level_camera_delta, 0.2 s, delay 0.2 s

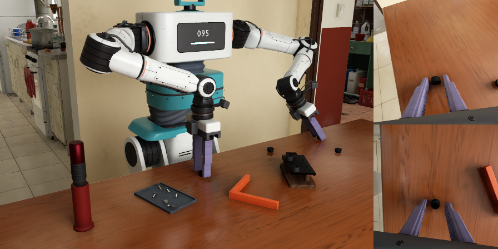R 46 461 1058, 0 100 1, 46 1 -89, 44. L 514 462 1396, 58 80 18, 29 0 -96, 34. Base. Camera 480, 0 29 96, 100 0 0

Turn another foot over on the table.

R500500500 L504498502485500550500 B500500500
